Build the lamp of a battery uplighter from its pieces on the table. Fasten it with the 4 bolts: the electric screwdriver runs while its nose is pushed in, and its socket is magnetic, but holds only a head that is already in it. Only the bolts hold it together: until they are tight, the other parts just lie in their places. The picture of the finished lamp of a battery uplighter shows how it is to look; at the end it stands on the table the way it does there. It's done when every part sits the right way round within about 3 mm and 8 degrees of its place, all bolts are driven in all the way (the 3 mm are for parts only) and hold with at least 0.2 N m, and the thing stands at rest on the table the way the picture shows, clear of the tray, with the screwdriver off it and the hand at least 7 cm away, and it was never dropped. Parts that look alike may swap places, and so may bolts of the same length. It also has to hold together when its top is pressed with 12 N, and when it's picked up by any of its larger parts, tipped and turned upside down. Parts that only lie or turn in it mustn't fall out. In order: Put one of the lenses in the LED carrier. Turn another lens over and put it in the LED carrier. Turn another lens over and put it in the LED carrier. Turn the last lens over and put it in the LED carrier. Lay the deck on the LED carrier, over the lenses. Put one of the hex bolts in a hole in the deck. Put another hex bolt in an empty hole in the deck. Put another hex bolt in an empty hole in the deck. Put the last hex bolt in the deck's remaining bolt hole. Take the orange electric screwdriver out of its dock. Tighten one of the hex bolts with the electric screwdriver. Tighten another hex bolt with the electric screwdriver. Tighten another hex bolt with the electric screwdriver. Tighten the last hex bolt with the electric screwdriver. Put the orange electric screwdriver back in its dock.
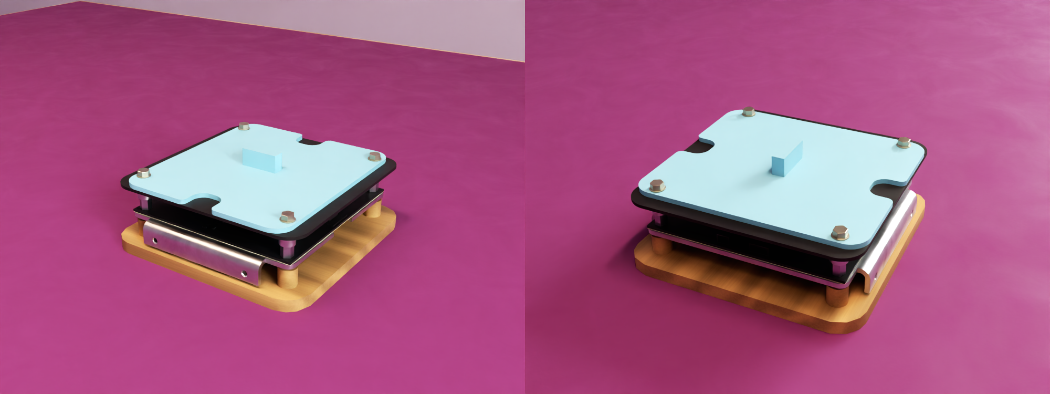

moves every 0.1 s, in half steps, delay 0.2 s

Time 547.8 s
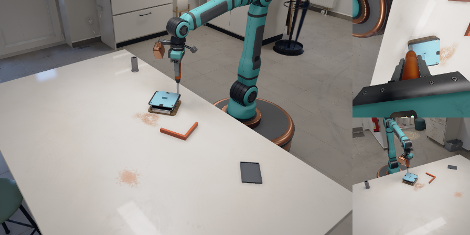C534 R505690624500600498478498403031

hold
hold
hold
R501508502
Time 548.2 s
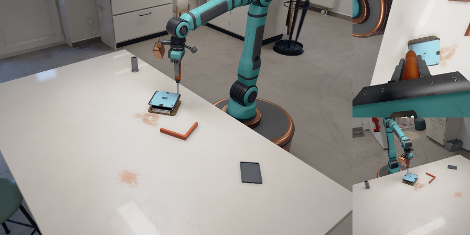C534 R505690624500600498478498403031

R503518503
R501524504
R501528504
R500530503
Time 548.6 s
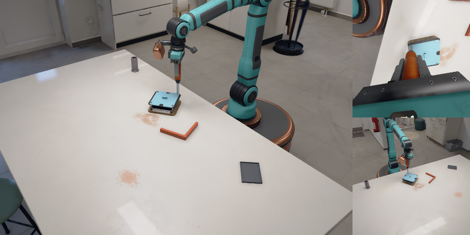C534 R505691624499600498478498403031

hold
hold
R500530503
R501530502
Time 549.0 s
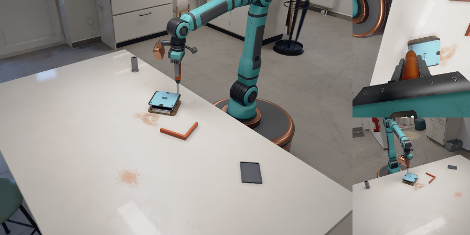C534 R505691624500600498478498403031

R501530502
R501530502
R500532503
hold
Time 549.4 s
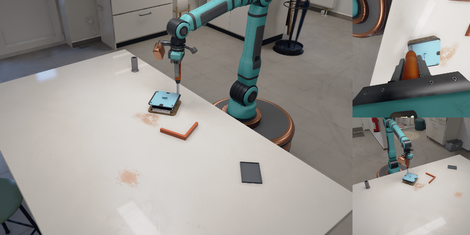C534 R505691624499600498478498403031

hold
hold
hold
hold
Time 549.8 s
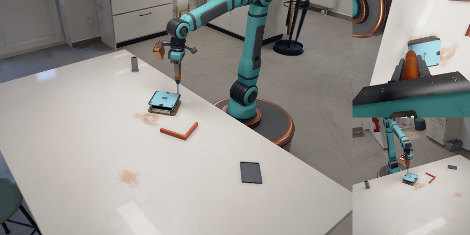C534 R505691624500600497478497402031

hold
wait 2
R500518503
R498500501
R498494501
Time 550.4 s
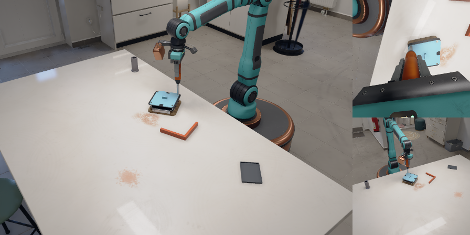C534 R505691624500600497478498403031

hold
R503498503
hold
hold
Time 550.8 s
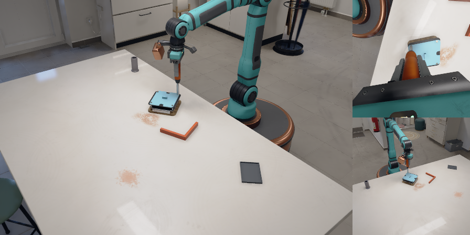C534 R505690624500600498477498403031

hold
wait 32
R497500500504500499500
R492498494506500492500
R487500490510500487500
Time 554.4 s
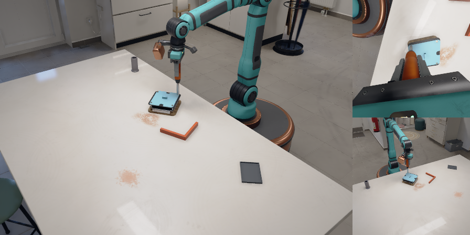C534 R505690624500600498477498403031

R484502487511500485500
R484502490511500485500
R484502490508500485500
R481502490510500484500
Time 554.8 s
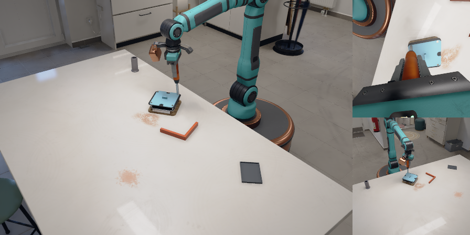C534 R502690622510599505478507403031

R482504489510500484500
R482504489510500484500
R484506490510500484500
R482506492510500484500
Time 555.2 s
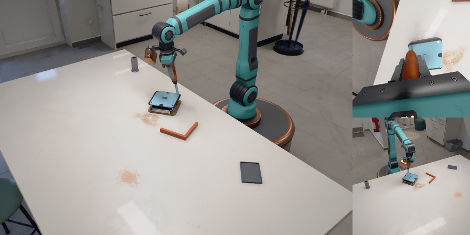C534 R499691620521597512479516404031

R482506492510500484500
R482506492510500484500
R482508492510500484500
R484508490510500484500
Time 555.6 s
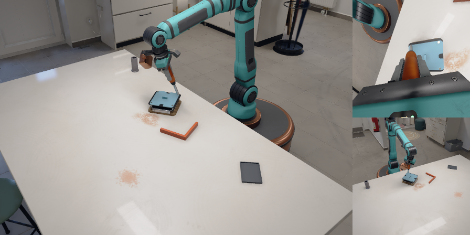C534 R495692618532593518481525405031

R484508490510500484500
R485506492508500488500
R490500495
R496492498
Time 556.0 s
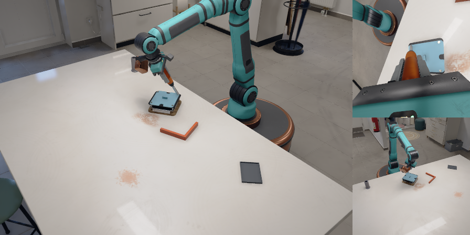C534 R492693616543587525485534407031

R498486501
R500482503
R501478504498500501500
R499472511497500503500
